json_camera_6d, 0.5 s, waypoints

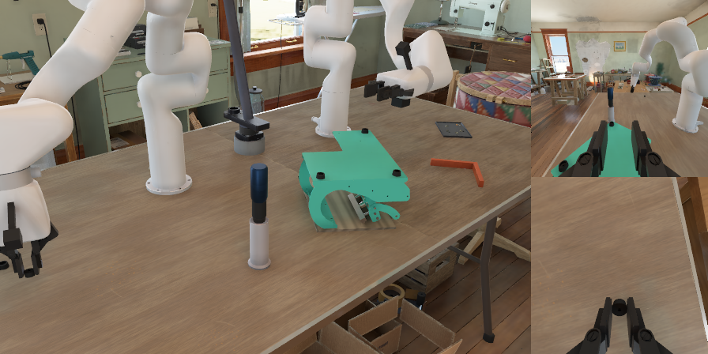R -437 155 907, 5 95 30, -93 16 -33, 19. L 273 -207 1198, -77 28 -58, -64 -33 69, 31. Camera 616, 0 -90 -43
{"right": {"position": [-0.437, 0.155, 0.907], "rotation": [0.362, 0.264, -0.894, -0.931, 0.158, -0.330], "gripper": 0.019}, "left": {"position": [0.273, -0.207, 1.198], "rotation": [0.000, -0.901, -0.435, -0.643, -0.333, 0.690], "gripper": 0.031}}

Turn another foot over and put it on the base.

{"right": {"position": [-0.349, 0.087, 0.873], "rotation": [0.653, -0.180, -0.735, -0.667, 0.322, -0.672], "gripper": 0.013}, "left": {"position": [0.273, -0.207, 1.198], "rotation": [0.000, -0.900, -0.435, -0.643, -0.334, 0.690], "gripper": 0.032}}
